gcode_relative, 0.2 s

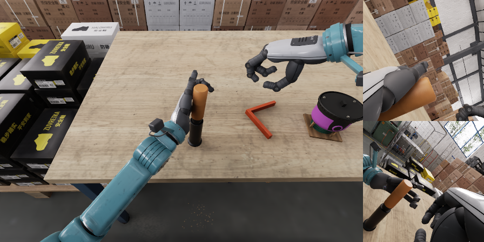R 525 -184 234, 13 22 -97, 48 84 26, 4, tips 17 33 107, 18 61 108, 6 44 74. L 529 -91 205, 19 -92 34, -98 -16 10, 0, tips 62 -95 83, 23 -87 99, 5 -80 109. Base. Head 0 50. Camera 186 0 502, 64 0 -77, 0 -100 0

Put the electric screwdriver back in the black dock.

T1 G91 G1 X0.0 Y0.0 Z0.0 A0.0 B0.0 C0.0 S3.6
T2 G91 G1 X-0.3 Y3.5 Z-0.2
T2 M100 (thumb) 3.9 -1.1 -3.3
T2 M100 (index) -0.3 7.5 4.6
